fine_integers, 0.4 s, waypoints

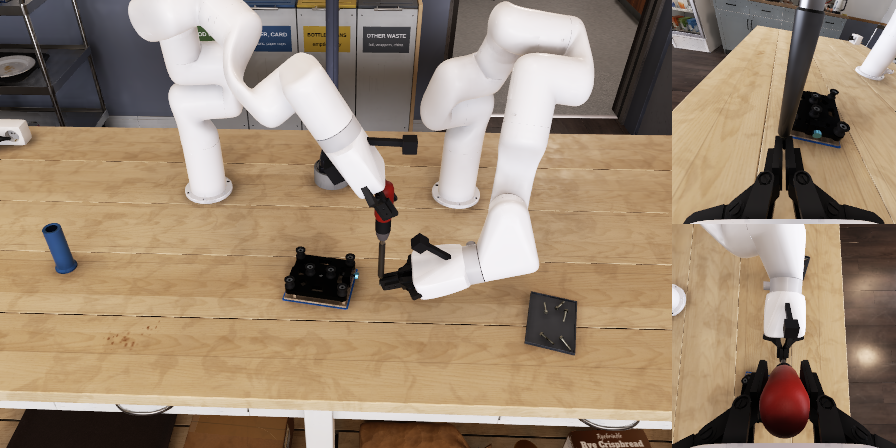R 490 119 296, -1 51 -86, 100 0 -1, 34. L 485 145 92, -5 -94 -35, -99 0 14, 3. Camera 1351 71 936, -78 -4 -63, -4 100 -1
48953,11883,29629,-19174,-19157,-5212,3439,48509,14473,9220,15077,-13687,8974,285

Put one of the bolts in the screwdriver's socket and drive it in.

48929,11863,29513,-19262,-19305,-5280,2,48828,14472,9305,14646,-14633,10203,5
